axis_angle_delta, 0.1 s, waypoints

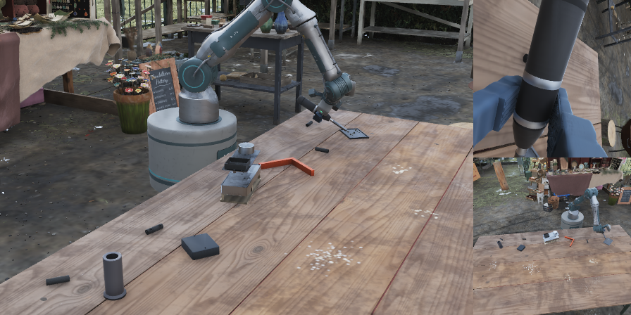R 414 306 82, -46 67 -58, 24 73 64, 30. Base. Camera 1203 -1803 703, -46 82 -34, 87 49 1

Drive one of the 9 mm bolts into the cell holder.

position: 1.1 0.4 -0.2; rotation: -0.01 0.01 -1.00 3.5; gripper: 0.0
base: 0.0 0.1 0.0
